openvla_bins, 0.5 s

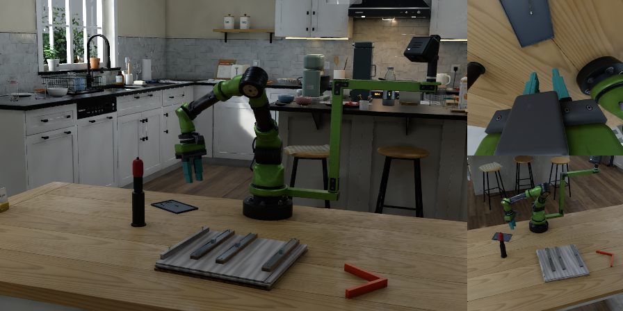R -132 77 2043, 12 99 11, 78 -16 61, 30. Camera 1327, 2 -98 -18

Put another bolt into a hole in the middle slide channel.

91 166 181 148 133 156 81
